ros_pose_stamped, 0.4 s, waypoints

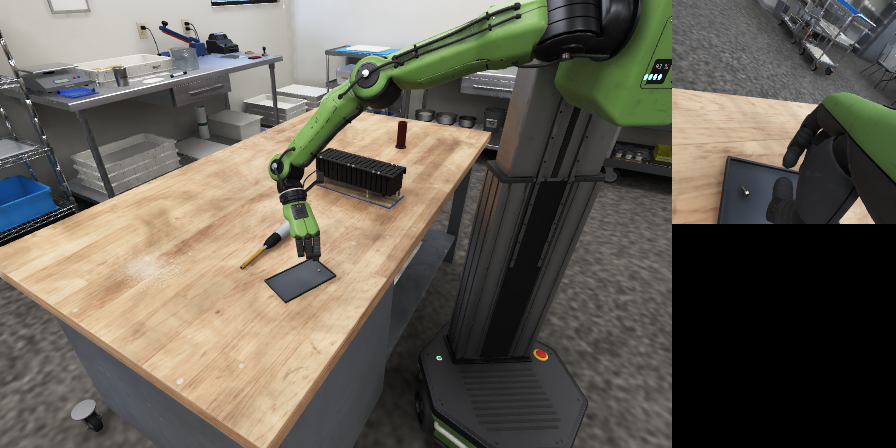R 51 -609 53, 10 7 -99, 96 27 12, 4, tips 18 33 106, 18 61 108, 7 44 74, -10 40 66. Base. Camera 767 -576 606, -84 3 -54, 4 100 0
pose: {position: {x: 0.0514, y: -0.6094, z: 0.0535}, orientation: {x: 0.601, y: 0.797, z: 0.060, w: 0.018}}
gripper: {position: 0.0041}
thumb: {thumb_x: 0.0175, thumb_y: 0.0333, thumb_z: 0.1062}
index: {index_x: 0.0184, index_y: 0.0609, index_z: 0.1078}
middle: {middle_x: 0.0066, middle_y: 0.0439, middle_z: 0.0742}
ring: {ring_x: -0.0104, ring_y: 0.0404, ring_z: 0.0662}
base: {forward: 0.0000, left: 0.0000, turn_left: 0.000}

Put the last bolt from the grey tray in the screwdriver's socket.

pose: {position: {x: 0.0513, y: -0.6100, z: 0.0279}, orientation: {x: 0.601, y: 0.797, z: 0.061, w: 0.018}}
thumb: {thumb_x: 0.0176, thumb_y: 0.0336, thumb_z: 0.1059}
index: {index_x: 0.0180, index_y: 0.0604, index_z: 0.1073}
middle: {middle_x: 0.0066, middle_y: 0.0440, middle_z: 0.0743}
ring: {ring_x: -0.0104, ring_y: 0.0404, ring_z: 0.0663}
